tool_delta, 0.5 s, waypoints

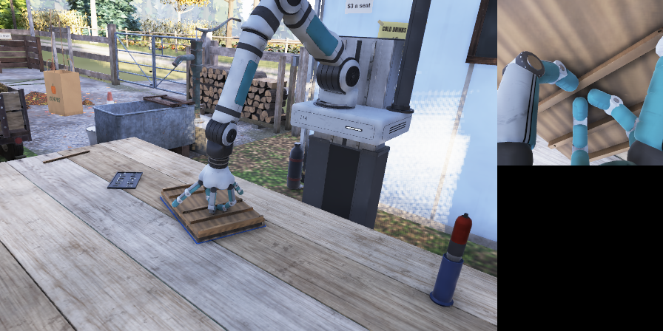R -79 506 990, -7 99 11, 50 13 -85, 18, tips 0 -17 133, 112 -36 130, 10 14 133, -10 13 132, -113 -37 129. Base. Camera 1293, 2 34 94, 100 -5 0

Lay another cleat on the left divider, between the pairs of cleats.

R500508489500500500499t500501499i502499499m500500500r499501500l500500500 B500500500
